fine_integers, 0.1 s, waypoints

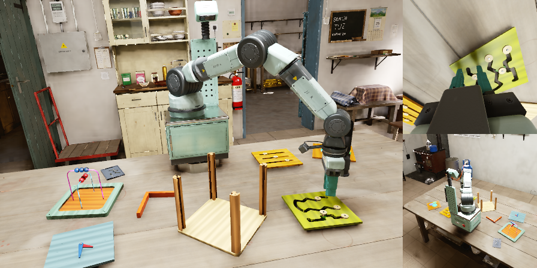R 429 368 56, 0 0 -100, 91 -42 0, 32. Camera 1130 -139 536, -94 14 -33, 16 98 -6
42935,36766,5581,26463,16896,-97,3239

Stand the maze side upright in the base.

46876,33419,7126,25783,17922,-90,3239
